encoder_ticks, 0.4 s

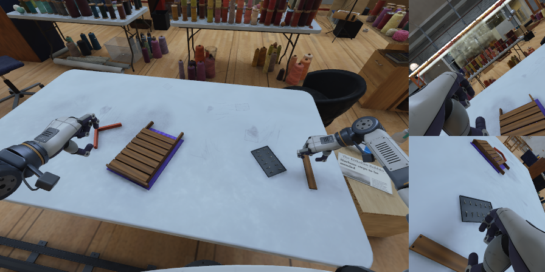R joints 26 54 -20 65 94 -83 -89, 501 -461 71, 0 1 -100, 26 97 1, 27, tips 16 18 107, 16 76 107, 6 44 74, -10 40 66, -21 39 59. L joints -23 55 24 137 53 -39 11, 469 298 301, 54 -20 -82, -77 28 -57, 27, tips 16 -18 106, 16 -76 107, 6 -43 75, -10 -40 66, -21 -39 59. Torso joints 737. Base. Head -3 49. Camera 128 -6 685, 65 -3 -76, -5 -100 0
2345,2665,1817,2784,3122,1103,1041,27,16,18,107,16,76,107,6,44,74,-10,40,66,-21,39,59,1783,2672,2322,3606,2652,1604,2177,27,16,-18,106,16,-76,107,6,-43,75,-10,-40,66,-21,-39,59,737,0,0,2048,2018,2610

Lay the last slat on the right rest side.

2345,2666,1817,2787,3121,1105,1044,27,16,17,106,16,76,107,6,44,74,-10,40,66,-21,39,59,1780,2673,2324,3603,2657,1607,2173,27,16,-18,106,16,-76,107,6,-43,74,-10,-40,66,-21,-39,59,737,-10,-47,2068,2018,2610
